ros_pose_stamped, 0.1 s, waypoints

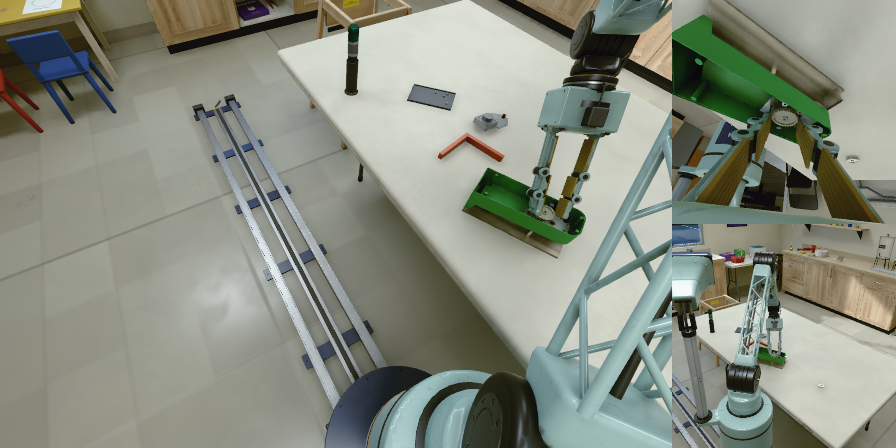R 497 -252 95, -63 8 -77, -9 -100 -2, 45. Base. Head 2 57. Camera 50 213 664, 55 2 -84, 4 -100 0
pose: {position: {x: 0.4965, y: -0.2524, z: 0.0947}, orientation: {x: -0.940, y: 0.040, z: 0.339, w: 0.026}}
gripper: {position: 0.0449}
base: {forward: 0.0000, left: 0.0000, turn_left: 0.000}
head: {pan: 0.044, tilt: 0.989}

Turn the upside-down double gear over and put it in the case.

pose: {position: {x: 0.4965, y: -0.2529, z: 0.0925}, orientation: {x: -0.941, y: 0.041, z: 0.336, w: 0.027}}
gripper: {position: 0.0397}
base: {forward: -0.0002, left: 0.0000, turn_left: 0.001}
head: {pan: 0.035, tilt: 0.987}
